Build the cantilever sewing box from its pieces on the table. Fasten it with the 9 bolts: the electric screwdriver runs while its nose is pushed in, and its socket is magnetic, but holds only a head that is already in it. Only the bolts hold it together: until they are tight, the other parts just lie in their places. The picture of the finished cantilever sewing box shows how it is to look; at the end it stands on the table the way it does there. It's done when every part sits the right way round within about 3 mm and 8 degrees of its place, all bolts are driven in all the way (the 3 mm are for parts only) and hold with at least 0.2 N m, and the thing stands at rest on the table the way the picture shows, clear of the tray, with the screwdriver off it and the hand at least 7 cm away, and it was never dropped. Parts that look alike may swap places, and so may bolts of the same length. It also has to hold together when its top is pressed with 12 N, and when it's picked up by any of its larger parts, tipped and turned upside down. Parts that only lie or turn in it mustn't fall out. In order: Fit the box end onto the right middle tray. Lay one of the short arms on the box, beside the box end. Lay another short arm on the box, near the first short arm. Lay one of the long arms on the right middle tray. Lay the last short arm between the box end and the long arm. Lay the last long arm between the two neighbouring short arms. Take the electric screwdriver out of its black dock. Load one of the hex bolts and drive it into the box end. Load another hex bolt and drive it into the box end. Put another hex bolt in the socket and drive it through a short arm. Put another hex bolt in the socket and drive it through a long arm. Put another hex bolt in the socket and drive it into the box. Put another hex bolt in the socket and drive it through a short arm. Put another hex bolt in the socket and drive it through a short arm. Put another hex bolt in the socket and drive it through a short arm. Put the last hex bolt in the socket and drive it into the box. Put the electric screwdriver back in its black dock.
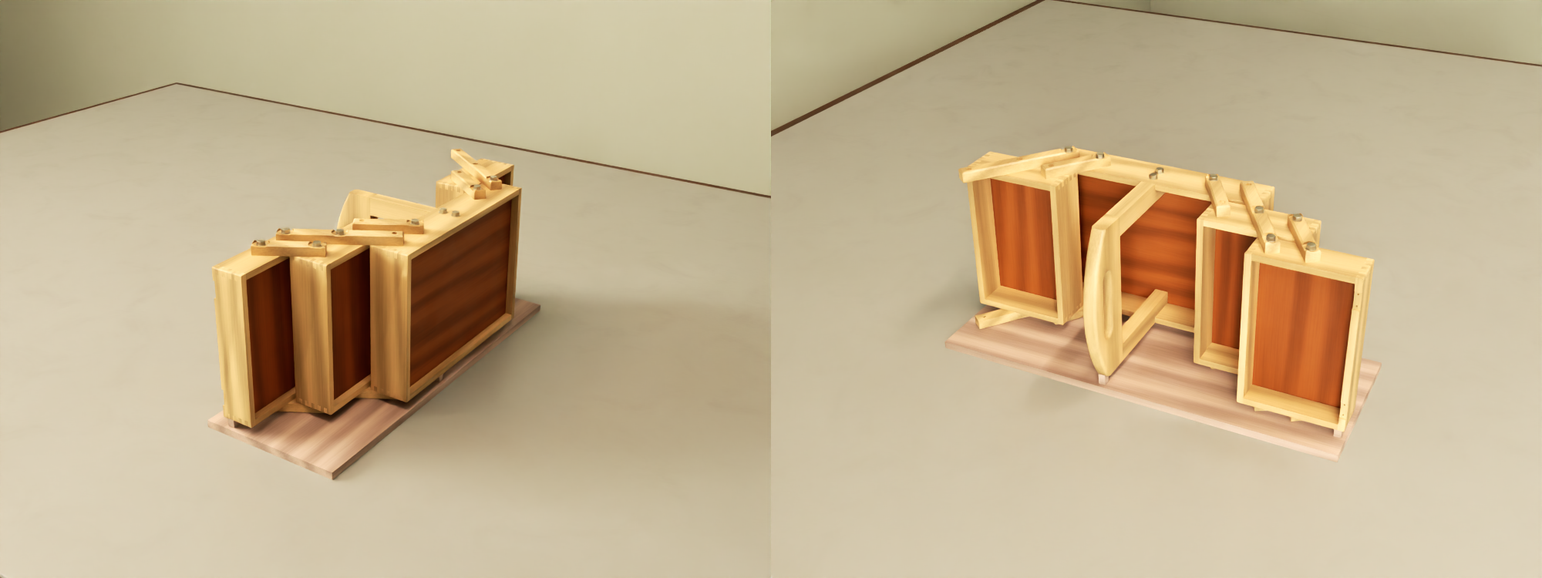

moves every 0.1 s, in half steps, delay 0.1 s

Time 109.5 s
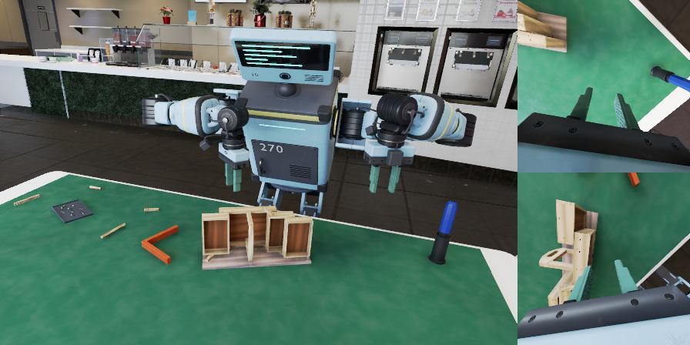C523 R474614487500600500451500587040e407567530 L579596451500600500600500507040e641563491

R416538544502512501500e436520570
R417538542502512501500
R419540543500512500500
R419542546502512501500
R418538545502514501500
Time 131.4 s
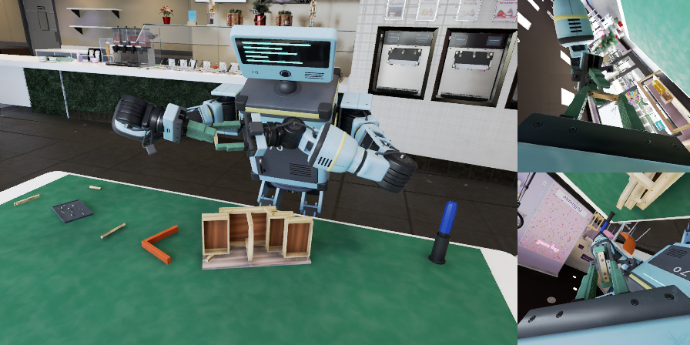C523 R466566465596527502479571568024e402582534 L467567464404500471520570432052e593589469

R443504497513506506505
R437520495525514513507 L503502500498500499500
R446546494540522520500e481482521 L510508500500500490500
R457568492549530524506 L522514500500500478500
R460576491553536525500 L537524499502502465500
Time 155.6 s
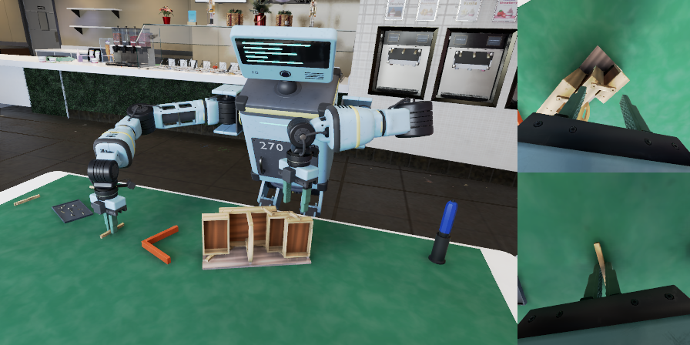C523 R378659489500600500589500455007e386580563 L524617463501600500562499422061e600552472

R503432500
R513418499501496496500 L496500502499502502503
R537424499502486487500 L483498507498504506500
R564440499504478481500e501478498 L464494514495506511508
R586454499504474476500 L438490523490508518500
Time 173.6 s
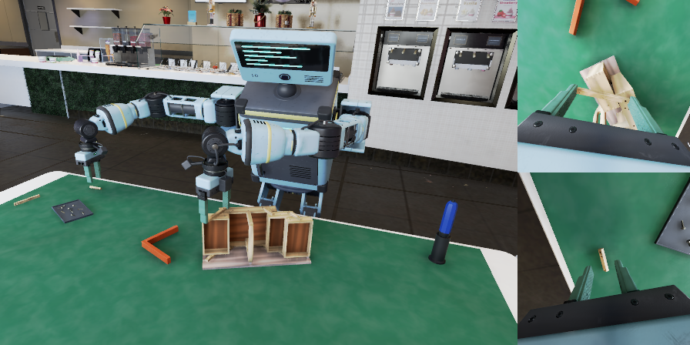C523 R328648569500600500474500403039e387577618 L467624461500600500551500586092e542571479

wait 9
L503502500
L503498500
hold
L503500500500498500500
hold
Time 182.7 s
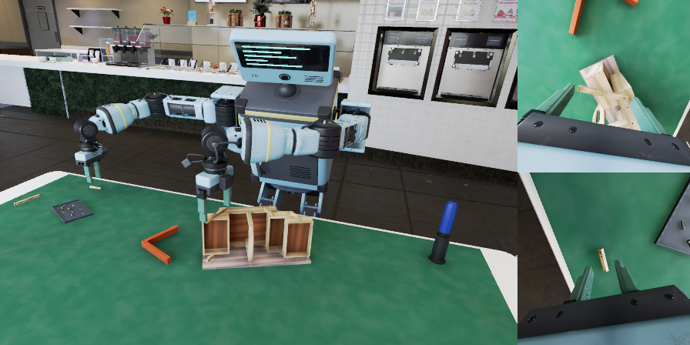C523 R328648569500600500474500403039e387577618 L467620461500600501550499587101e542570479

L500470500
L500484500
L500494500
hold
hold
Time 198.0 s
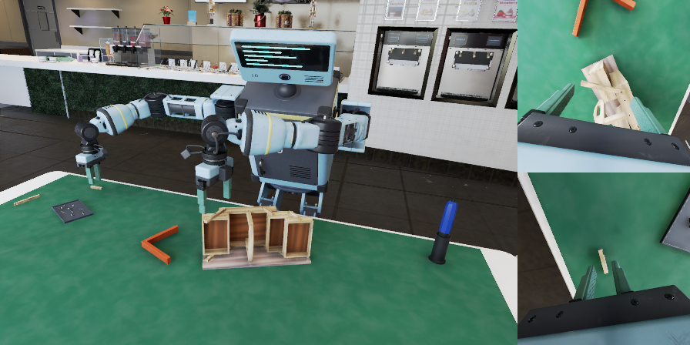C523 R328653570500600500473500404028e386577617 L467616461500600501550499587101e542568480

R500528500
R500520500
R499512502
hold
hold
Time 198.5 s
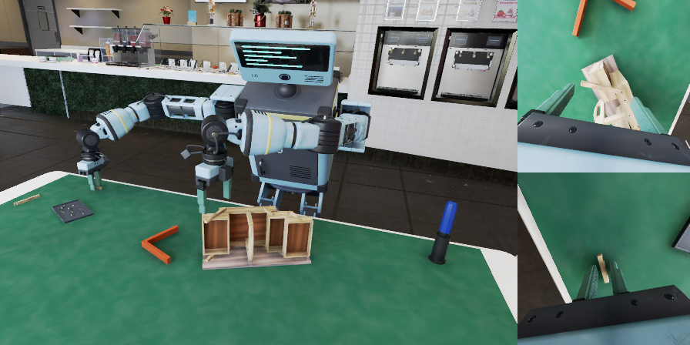C523 R328659570500600500473500404022e386578615 L467616461500600501550499587101e542568480

hold
R500502500500500500494
hold
R500502500500500500494
R501502498500500500494
R500502500500500500495
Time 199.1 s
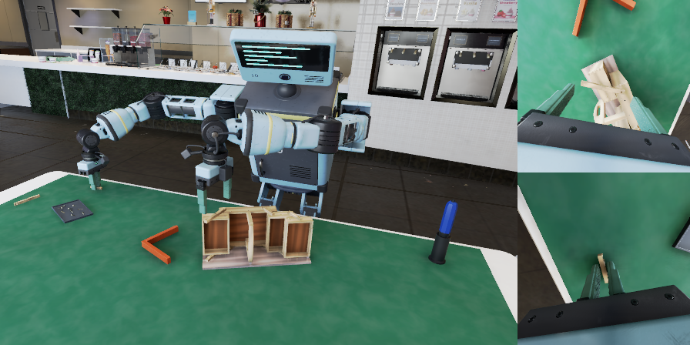C523 R328659570500600500473500404011e386578615 L467616461500600501550499587101e542568480

R500502500500500500497
R500502500500500500497
hold
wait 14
R500490500
R500472500
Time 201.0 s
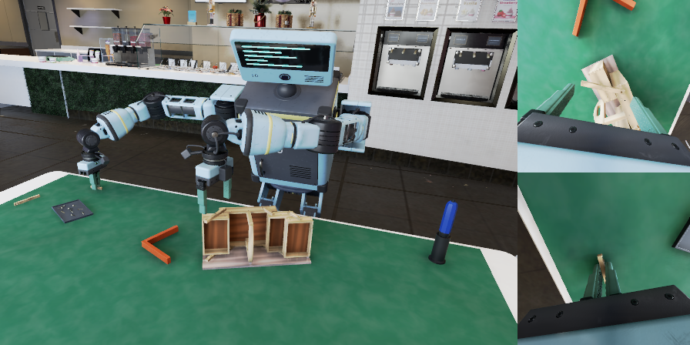C523 R328658570500600500473500404007e386578616 L467616461500600501550499587101e542568480

R501446498500498500500
R505424496
R522424486498492496500e508498520
R545442470494484491500 Le499492502
R565462455490478486500e505502513 L499498502500506500503
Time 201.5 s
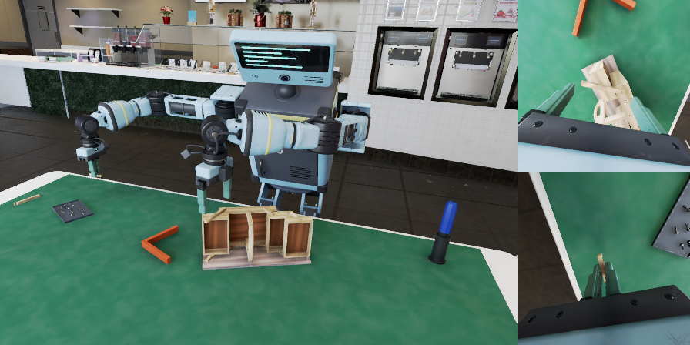C523 R333642567503600498480499402007e388576621 L467616461500600501550499587101e542568480

R579474446490474483500 L497496505499518504500e507494497
R588484444488470482500e503510507 L496502512500536507496
R587480441485470483500 L492486514499556512500e517494490
R588484444487470484500 L493498520499568512492
R587478441484470484500 L488486521497570515500
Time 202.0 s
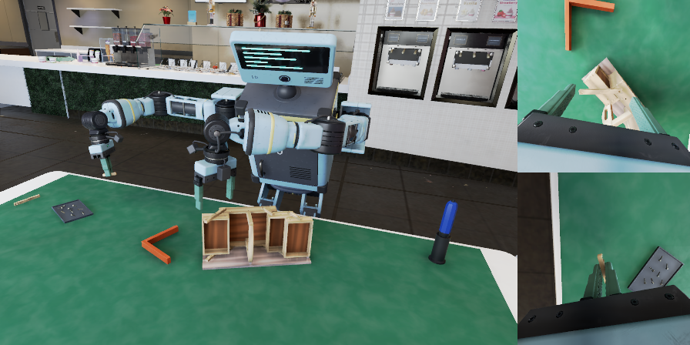C523 R355636552519598490505489401007e389578622 L466615465493600501579505561093e545567478

R588480440481470485500 L491490520497570515497
R588480440481472485500 L491492520495570514500e517502493
R587478441481472485500 L491490520492570514497
R587480441481472485500e493504483 L491490520490568515500
R588482444480472486500 L492496521490566515497
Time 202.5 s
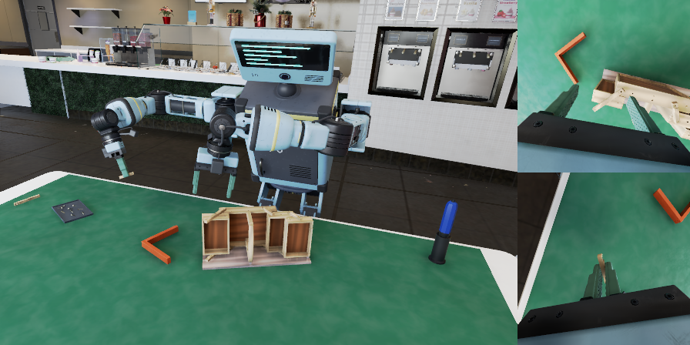C523 R382630535537591481530468410007e387577619 L463612471480598504598520493084e550569476

R586476440478474487500 L492488519489566516500e516504491
R586476440476474488500 L492488519486566517497
R587478441476474488500 L491490520484566516500
R587476441476474488500 L491492520484564516497
R584478442476476488500 L491490520481564516500e511504495
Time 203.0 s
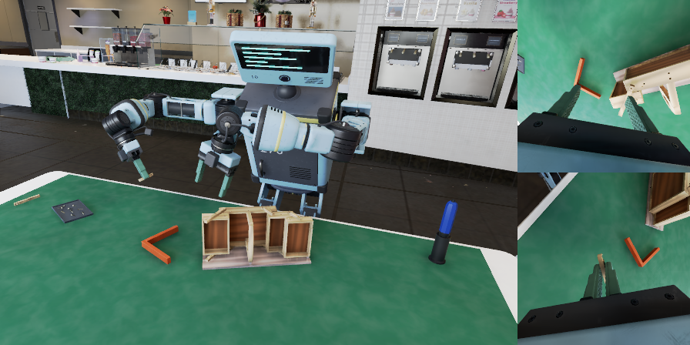C523 R405623519552581473546447429007e385578612 L461609476469595507571528435078e553571474

R584478442474478489500 L491490520481564516497
R586478443472478491500 L491490520479562517500
R588478444472478491500 L492492519479562517497
R586476443472478491500e493498451 L492488519476562517500
R584476442471480492500 L492488521475562519497
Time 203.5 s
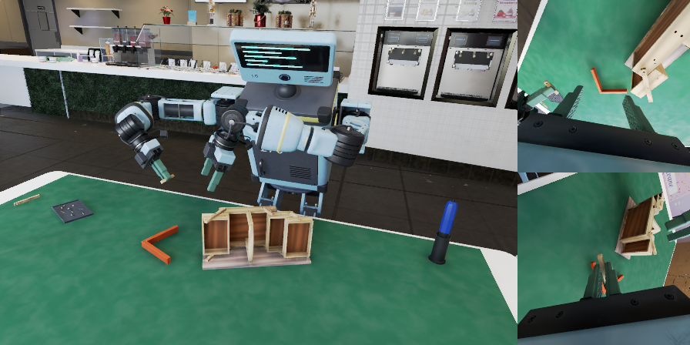C523 R429617503565568466553428456007e382578600 L458606482458591509517517403069e556573473

R584476442470480491500 L491488520473560518500
R583478443470482491500e497504442 L492492519473558518497
R582476442469484493500 L491488520472558519500
R570480451473486493500 L493490517474550516500
R552488468481490496500 L494494513480536511500
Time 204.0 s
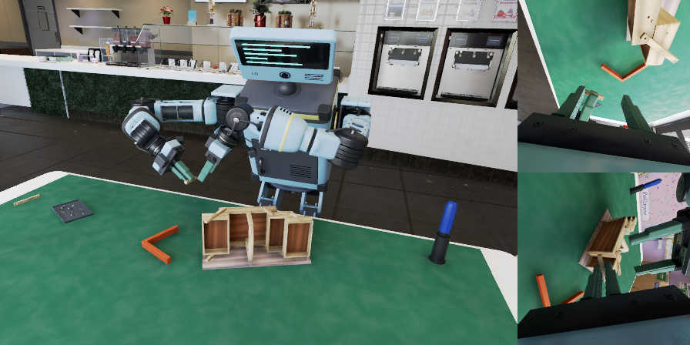C523 R450611489575554462552416484007e382580584 L456603486449586511466492406066e558575472

R528492481490494498500e501498474 L495498507488520506500
R510496492 L499500504496508502500e502498497
R501496498498500499500 L502498501500502500503
R500498500 L500496500
L498498499500500500495
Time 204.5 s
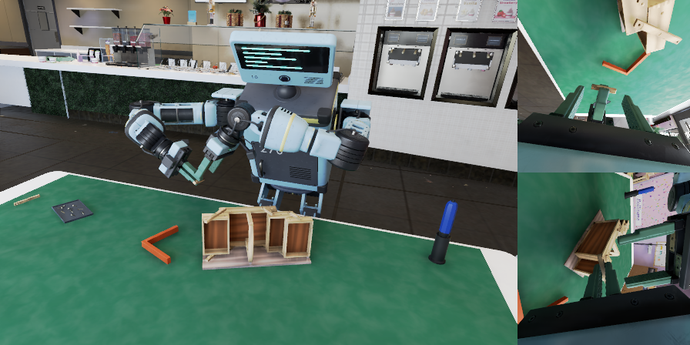C523 R452610488576552461552415488007e382580581 L456603487449585511461488409069e558575472

R500502500
L500502500
hold
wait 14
L496506502
L492514501502498501500
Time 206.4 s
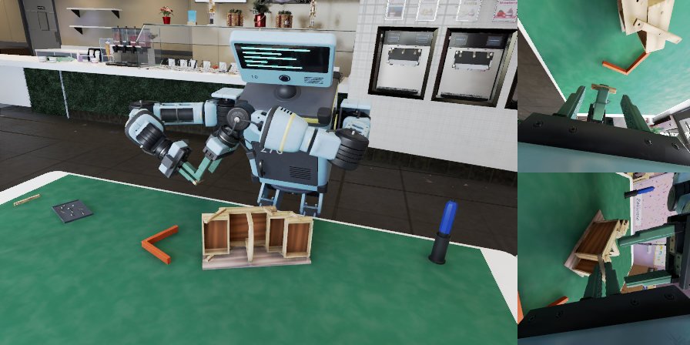C523 R452610488576552461552415488007e382580581 L456603487449585511461488409064e558575472

L486520502503498500500
L484522501
L486522502
L489518502
L493510503
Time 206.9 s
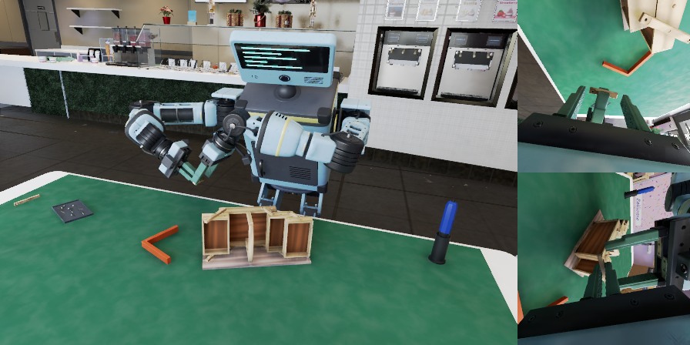C523 R452610488576552461552415488007e382580581 L452609488449585512461489408064e555578473

L497506500
hold
hold
L500500500500500500460
L500500500500500500460
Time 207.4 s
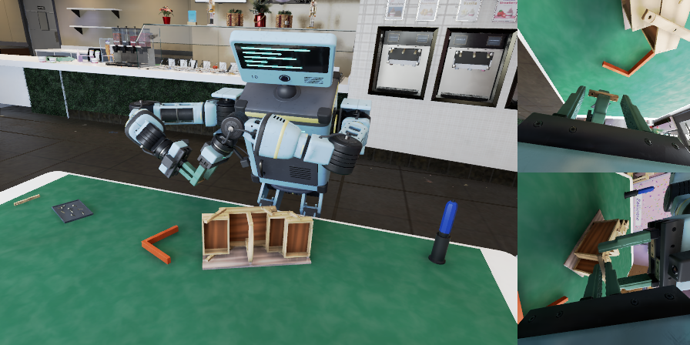C523 R452610487576552461552415488007e382580581 L452610488449585512461489408064e555579473

L500500500500500500460
L500500500500500500490
L500500500500500500490
L500500500500500500490
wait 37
R500500500500500500516
hold
hold
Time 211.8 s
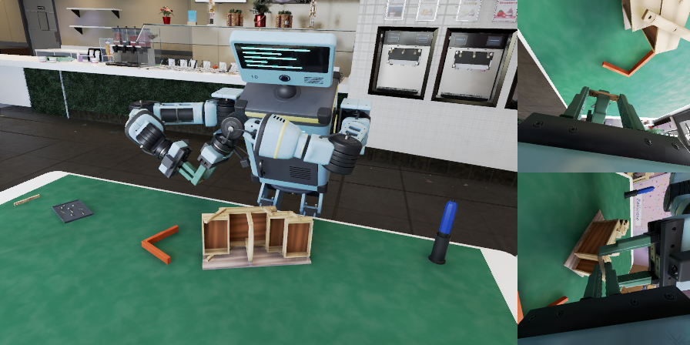C523 R452610488576552461552415488024e382580581 L452610488449585512461489408052e555579473

hold
hold
R489494505
R478486511
R466476518503500507504e498484523
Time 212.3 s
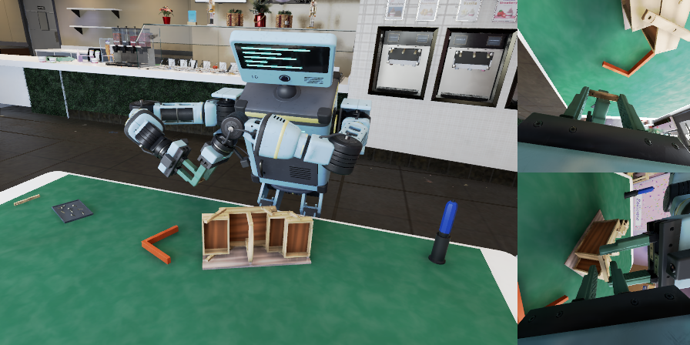C523 R450609489576552461552415488023e382580583 L452610488449585512461489408052e555579473

R459470520506500512500
R469474513511500522500 L510502492499500494500
R484484501518500534503 L521506480496502488500
R496488492522498542500 L540508464493504475500
R499490492524500543503 L558512448489506463500
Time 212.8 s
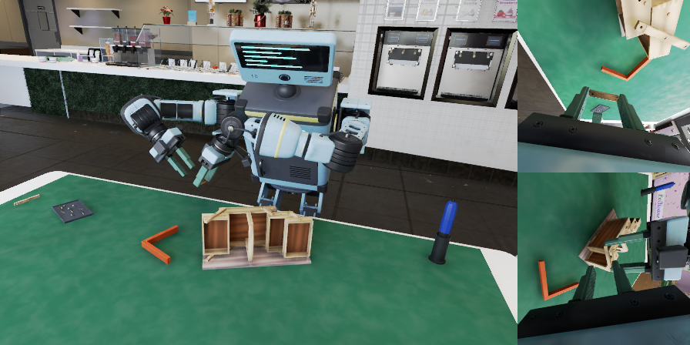C523 R443603490558576471573436478034e382573579 L458611482461592509458491410052e555576473

R497490493522500542500e514456434 L568512440488508458500
R496488495521500544500 L569512439486508456500
R497486493521500544500 L564514442489506460500
R496488495524500543505 L559522451492506463500
R496482495524500543500e538448431 L540526464494504474500
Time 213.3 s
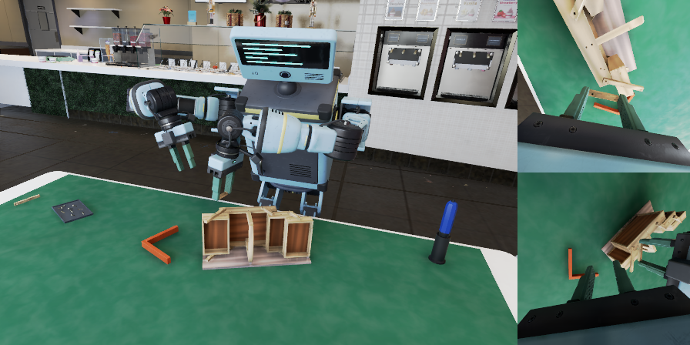C523 R442599489522597489592475468038e388562561 L475615467496600502450500413052e554569474

R496484495522500542500 L519534484496502488500e496510499
R498486496516500533500 L508532496
R500486497511500522500 L501516498
R497498500506500512500 L500516500498500499500
R498500499502500504504
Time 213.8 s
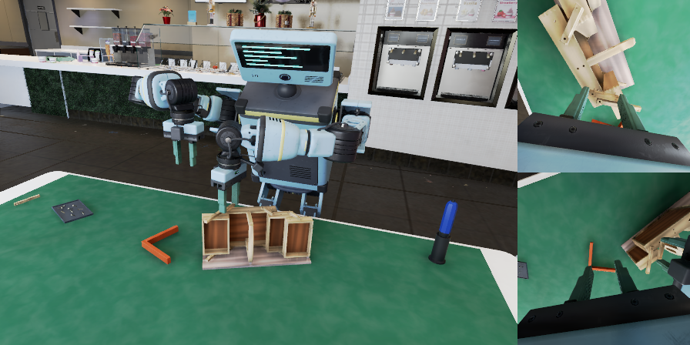C523 R442596488500600500594500467038e396553549 L477621466500600500450500413052e553571474

hold
R500500500500500500497
hold
hold
hold
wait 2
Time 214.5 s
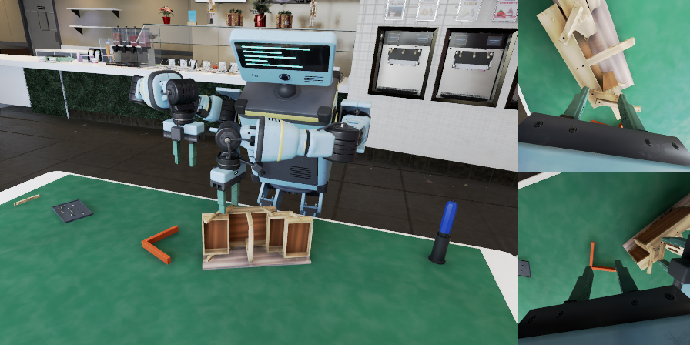C523 R441596488499600500594501467040e396553549 L476621466500600500450500413052e553571474

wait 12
L499504502
L499512502
L499516502
L500514500
L500508500
L500510500
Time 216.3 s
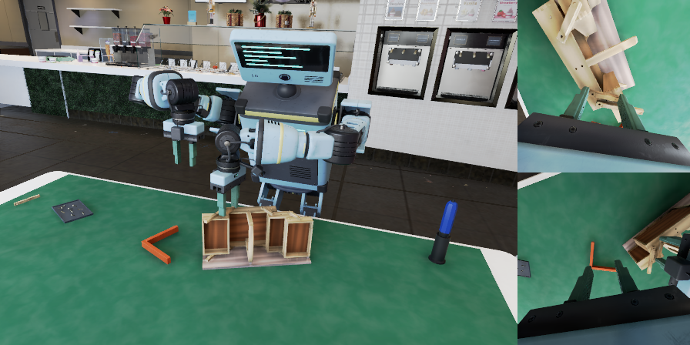C523 R441596488499600500594501467040e396553549 L476624466500600500450500413052e553573474

L500512500
hold
hold
hold
hold
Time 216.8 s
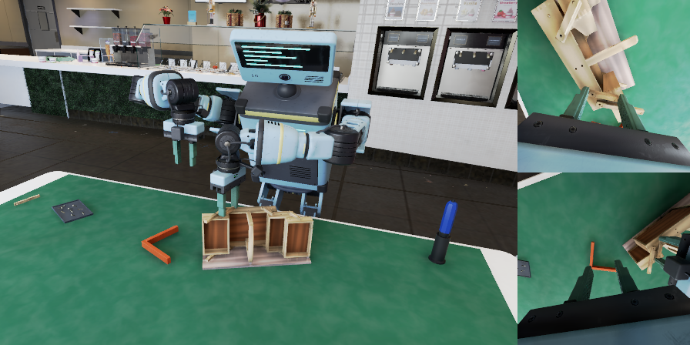C523 R441596488499600500594501467040e396553549 L476624466499600500450499413052e553573474

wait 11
L501504498
L501502498
L504500498
L504502498
hold
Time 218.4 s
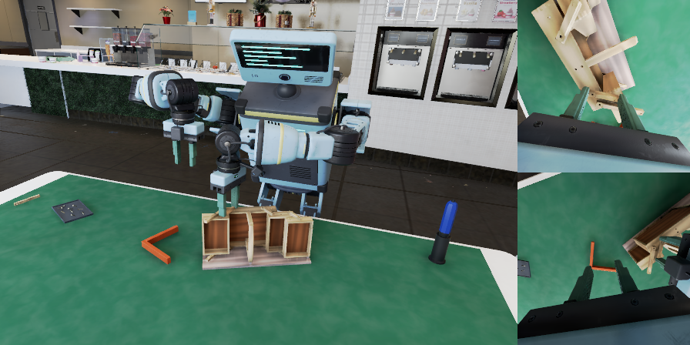C523 R441596488499600500594501467040e396553549 L477624466500600500450500413052e553573474

L500504500
L500506500
L500508500
hold
hold
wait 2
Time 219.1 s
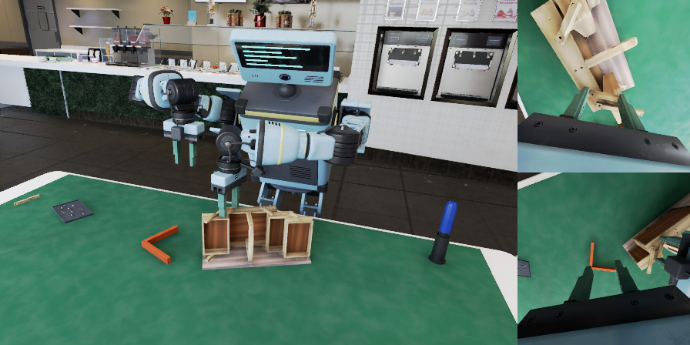C523 R441596488499600500594501467040e396553549 L477624466499600499450499413052e554573474

hold
hold
hold
hold
hold
hold
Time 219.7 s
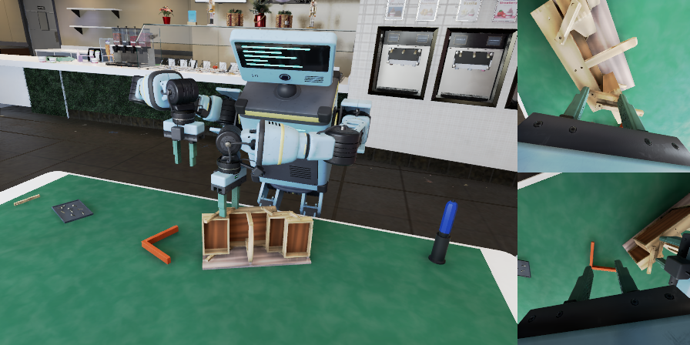C523 R441596488499600500594501467040e396553549 L477624466500600499450499413052e554573474

hold
hold
hold
hold
L500504500
L498500499
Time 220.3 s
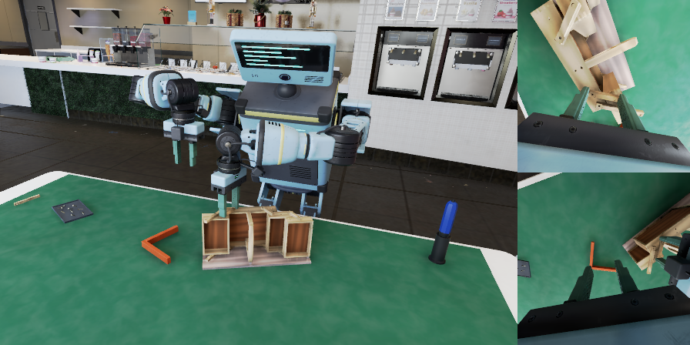C523 R441596488499600500594501467040e396553549 L477624466500600500450499413052e554573474

L498498499500502500500
hold
L499500502500502500500
L499502502
L500506500
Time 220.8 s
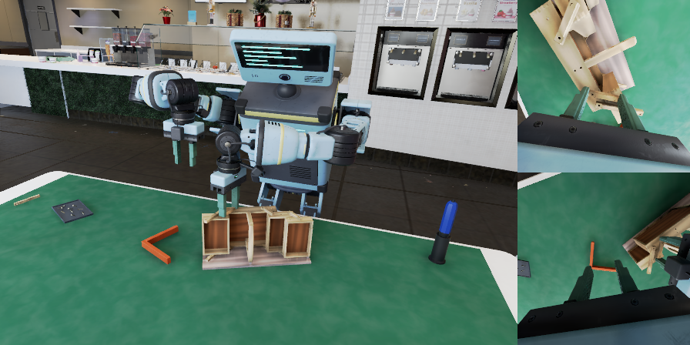C523 R441596488499600500594501467040e396553549 L476624466500600500449500414052e553573474

L500508500
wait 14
L499502502
L499498502
hold
hold
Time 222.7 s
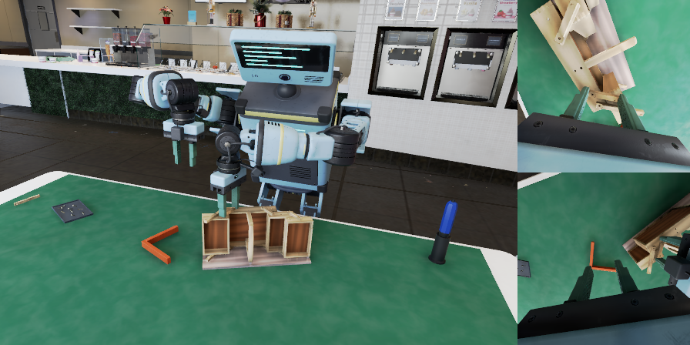C523 R441596488499600500594501467040e396553549 L476624466500600500449500414052e553573474

L499502502500498500500
L500504500
L500506500
L500508500
hold
L499508502
hold
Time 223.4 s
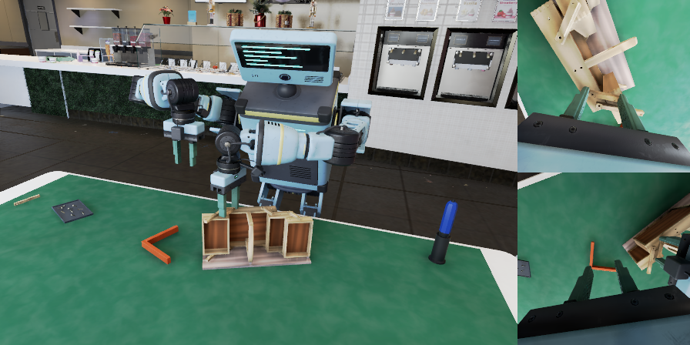C523 R442596488499600500594501467040e396553549 L476624466500600499450499413052e553573474

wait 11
L498506499
L498506499502502501500
hold
L500506500
hold
L500506503
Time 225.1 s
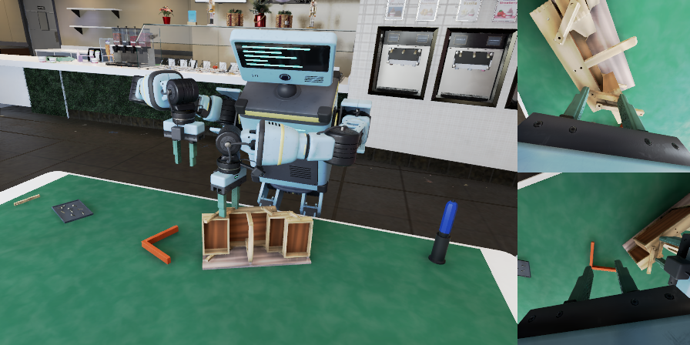C523 R441596488499600500594501467040e396553549 L476624466499600500449499414052e554574474

L499506504
L498506503
L496506502
hold
L494506501
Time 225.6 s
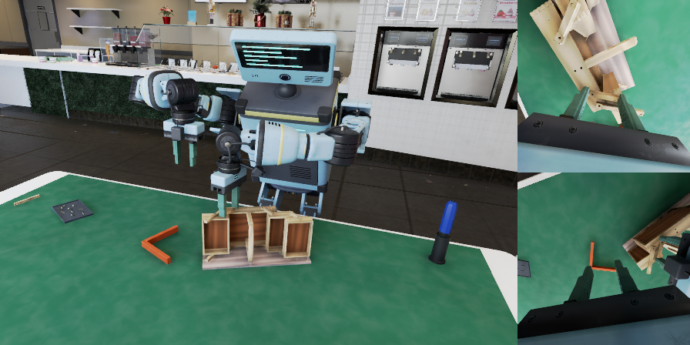C523 R442596488499600500594501467040e396553549 L476624466500600499450499414052e553574474

hold
L497508500
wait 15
L498506499
hold
L500506500
L500506500500500500500
L502506501
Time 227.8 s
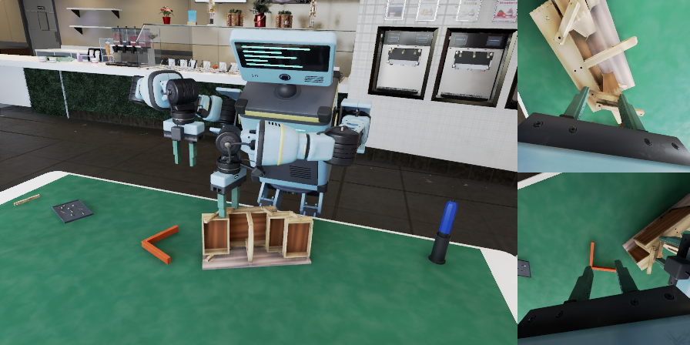C523 R441596488499600500594501467040e396553549 L476624466499600500449499414052e553574474

L500506503
hold
L498506503
hold
L496506502
L497506500
L497506500
hold
L499508502
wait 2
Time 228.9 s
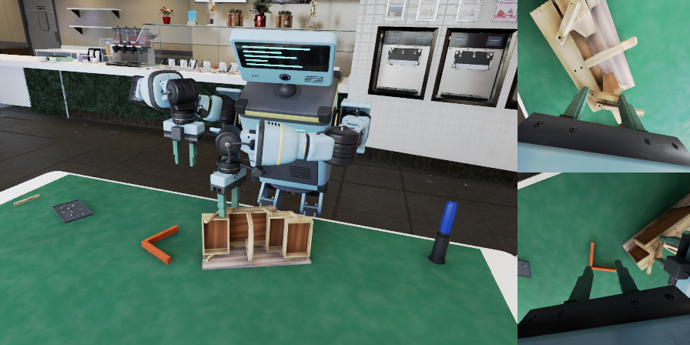C523 R442596488499600500594501467040e396553549 L476624466500600500449500414052e553574474

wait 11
L498506499
hold
hold
L500506500
L502506501
hold
L500506503
hold
L498506503
L496506502
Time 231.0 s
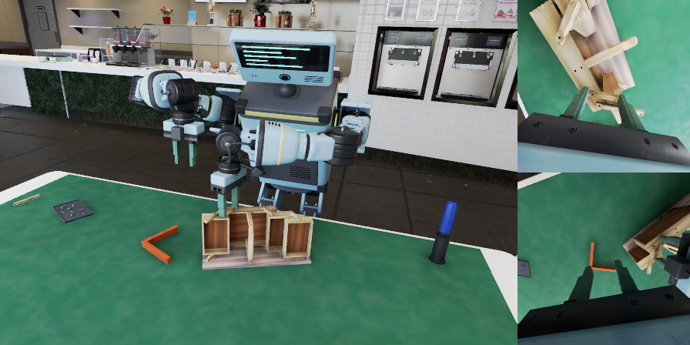C523 R441596488499600500594501467040e396553549 L476624466500600499450499414052e553574474

hold
L497506500
hold
L499506502
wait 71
L500506500
L500504500500500500514
L500504500500500500509
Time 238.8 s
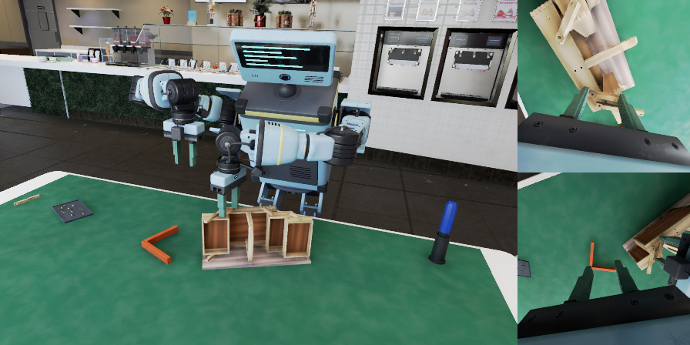C523 R441596488499600500594501467040e396553549 L476624466500600499450499414057e553574474

hold
L501500498
L501498498
L500490500e500488500
L500480500
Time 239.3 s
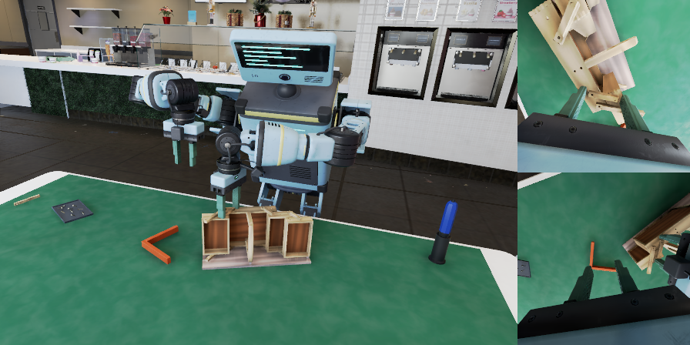C523 R441596488499600500594501467040e396553549 L476624466500600500450499414061e553573474

L500468500
L500462500
L500470500
L500480500
hold
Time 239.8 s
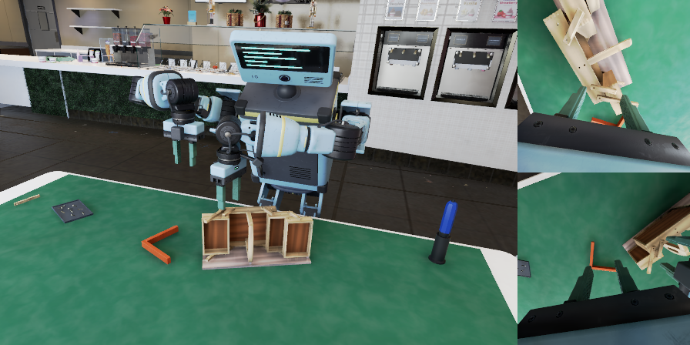C523 R441596488499600500594501467040e396553549 L476617466500600499450499414061e553569474

hold
hold
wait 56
B501498500
B503494500
B505487500
